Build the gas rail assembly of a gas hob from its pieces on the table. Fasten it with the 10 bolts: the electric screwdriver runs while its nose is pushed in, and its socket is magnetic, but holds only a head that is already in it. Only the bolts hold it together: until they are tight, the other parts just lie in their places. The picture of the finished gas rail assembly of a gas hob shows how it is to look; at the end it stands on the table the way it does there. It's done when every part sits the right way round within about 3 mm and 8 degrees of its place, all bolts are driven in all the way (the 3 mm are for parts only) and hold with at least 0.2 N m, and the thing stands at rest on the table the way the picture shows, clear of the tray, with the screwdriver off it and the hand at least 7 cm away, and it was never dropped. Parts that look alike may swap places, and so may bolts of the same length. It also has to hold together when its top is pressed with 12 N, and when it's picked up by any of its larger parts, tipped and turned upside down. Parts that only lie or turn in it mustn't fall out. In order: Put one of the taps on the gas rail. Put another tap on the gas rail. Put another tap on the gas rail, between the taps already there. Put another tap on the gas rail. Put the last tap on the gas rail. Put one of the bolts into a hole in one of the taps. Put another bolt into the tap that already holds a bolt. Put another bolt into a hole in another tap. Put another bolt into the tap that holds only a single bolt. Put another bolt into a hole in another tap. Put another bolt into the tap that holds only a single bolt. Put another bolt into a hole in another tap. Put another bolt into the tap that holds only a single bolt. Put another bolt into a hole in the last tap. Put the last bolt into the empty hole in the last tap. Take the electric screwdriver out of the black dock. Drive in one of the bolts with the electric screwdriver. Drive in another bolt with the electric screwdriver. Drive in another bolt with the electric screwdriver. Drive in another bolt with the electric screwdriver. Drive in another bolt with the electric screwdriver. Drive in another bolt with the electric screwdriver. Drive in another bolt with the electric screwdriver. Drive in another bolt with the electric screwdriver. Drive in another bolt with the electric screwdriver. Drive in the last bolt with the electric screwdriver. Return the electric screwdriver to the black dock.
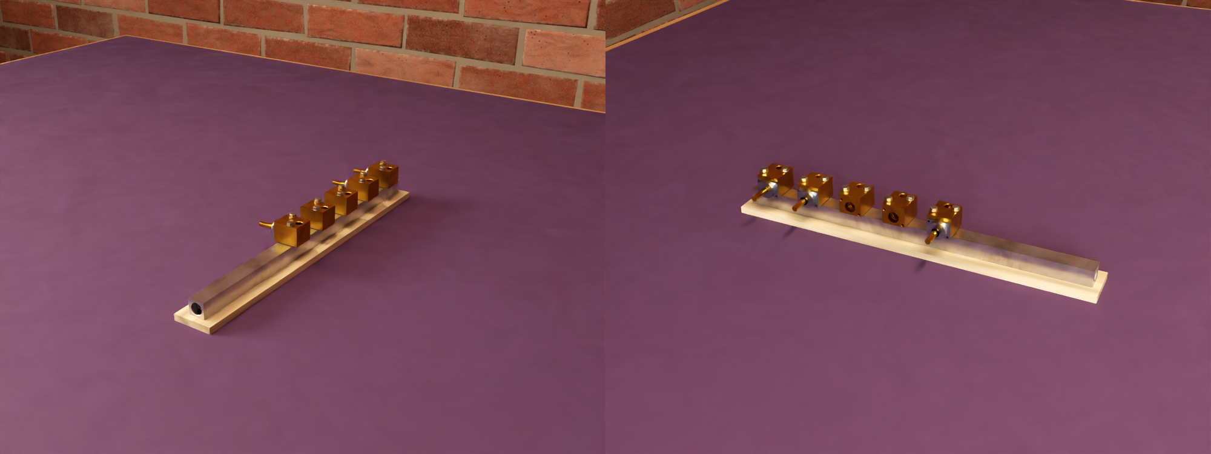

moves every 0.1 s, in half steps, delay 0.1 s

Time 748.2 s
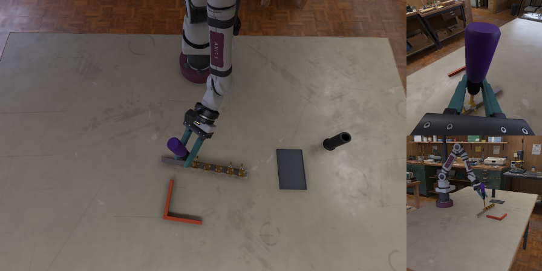C572 R485653282455556431424517563029

R510496484509502527500
R502498490504502512500
hold
R499498498
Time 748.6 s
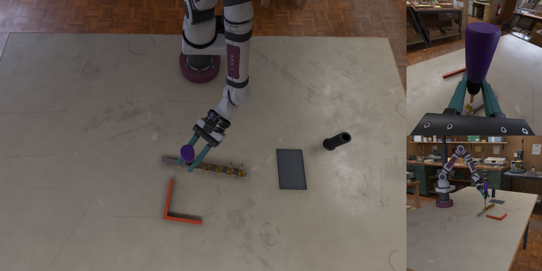C572 R486652279444551435424500565029

hold
hold
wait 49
R507500505
R513500510
